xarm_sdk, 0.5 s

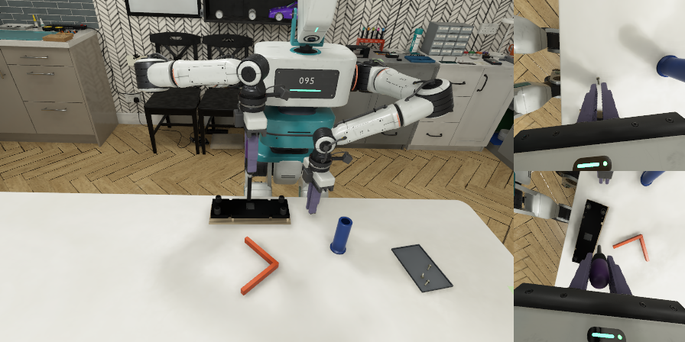R 399 -179 243, 0 0 -100, 99 17 0, 31. L 348 31 31, 1 0 -100, 97 24 1, 10. Base. Camera 1098 -203 718, -81 5 -58, 3 100 4
right.set_servo_cartesian([399.4, -179.3, 243.0, 180.0, 0.1, 99.7])
right.set_gripper_position(206)
left.set_servo_cartesian([348.2, 30.5, 31.3, 179.7, 0.3, 104.1])
left.set_gripper_position(65)
base.move(0.0, 0.0, 0.0)

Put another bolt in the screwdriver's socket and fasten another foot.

right.set_servo_cartesian([399.3, -179.2, 243.8, 179.9, 0.1, 99.7])
right.set_gripper_position(138)
left.set_servo_cartesian([348.2, 31.9, 19.5, 179.7, 0.3, 104.9])
